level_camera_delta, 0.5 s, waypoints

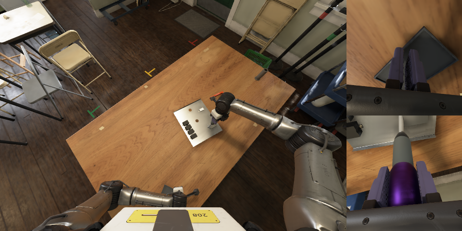R 277 685 240, 9 97 -21, 88 2 47, 36. L 37 835 -188, 5 100 1, 11 0 -99, 7. Base. Head 0 69. Camera 883, 0 93 36, 100 0 0

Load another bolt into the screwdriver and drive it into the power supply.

R500508497501500498464 L500500499500500500501 B500500500
